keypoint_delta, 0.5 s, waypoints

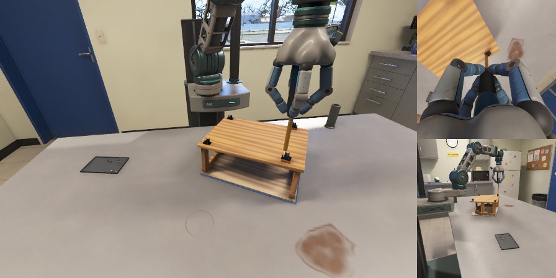R 189 163 409, 0 100 -1, -26 -1 -97, 18, tips 0 -18 155, 19 0 155, 0 18 155, -19 0 155. Base. Camera 448, -2 51 86, 100 4 0

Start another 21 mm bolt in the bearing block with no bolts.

R500495499496499486503499515t500520488i468500478m500468477r533500477 B500500500
